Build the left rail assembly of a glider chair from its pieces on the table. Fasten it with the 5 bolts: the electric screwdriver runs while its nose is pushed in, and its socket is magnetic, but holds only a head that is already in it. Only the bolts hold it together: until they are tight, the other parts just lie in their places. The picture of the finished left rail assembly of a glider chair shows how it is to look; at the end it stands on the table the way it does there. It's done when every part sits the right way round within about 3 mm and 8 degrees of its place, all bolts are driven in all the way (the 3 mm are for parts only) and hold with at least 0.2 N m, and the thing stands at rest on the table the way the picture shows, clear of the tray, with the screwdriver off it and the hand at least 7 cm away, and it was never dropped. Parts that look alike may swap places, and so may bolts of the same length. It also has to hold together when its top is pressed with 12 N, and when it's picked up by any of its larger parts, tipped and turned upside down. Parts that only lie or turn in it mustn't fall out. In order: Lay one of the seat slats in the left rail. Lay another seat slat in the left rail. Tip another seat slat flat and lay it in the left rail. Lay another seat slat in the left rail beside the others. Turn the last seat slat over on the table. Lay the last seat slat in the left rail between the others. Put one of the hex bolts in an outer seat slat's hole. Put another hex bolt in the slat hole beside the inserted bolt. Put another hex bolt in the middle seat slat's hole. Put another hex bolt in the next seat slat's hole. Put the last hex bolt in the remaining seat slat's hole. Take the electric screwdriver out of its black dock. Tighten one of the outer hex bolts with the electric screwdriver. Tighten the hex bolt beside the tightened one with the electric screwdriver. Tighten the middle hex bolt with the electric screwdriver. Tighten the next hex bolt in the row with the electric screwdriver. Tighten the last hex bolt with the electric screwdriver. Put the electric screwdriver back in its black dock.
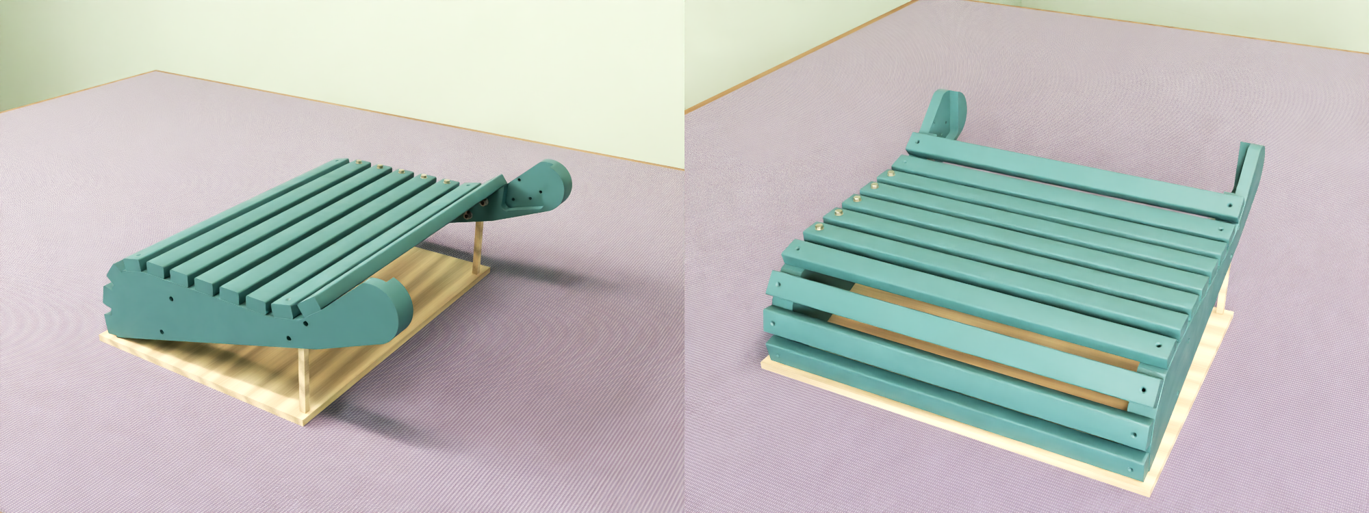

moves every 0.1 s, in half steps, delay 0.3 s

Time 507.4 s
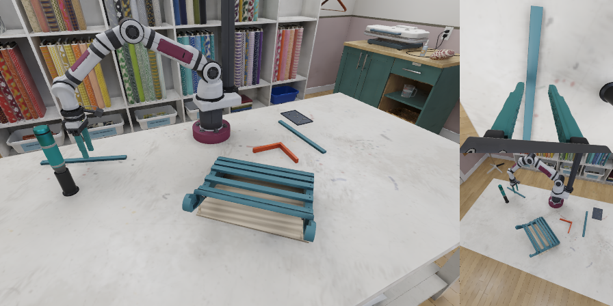C534 R369632441499600502511502401041

R515502506
hold
R502500499
hold
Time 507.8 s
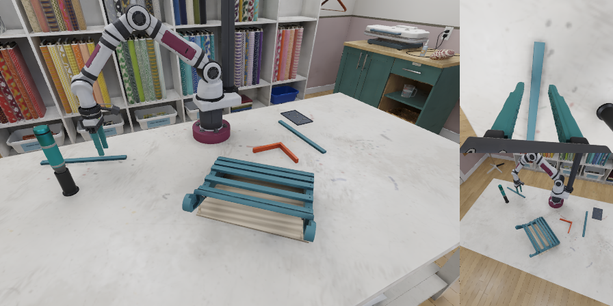C534 R380632445499600502511502401041

hold
hold
hold
hold
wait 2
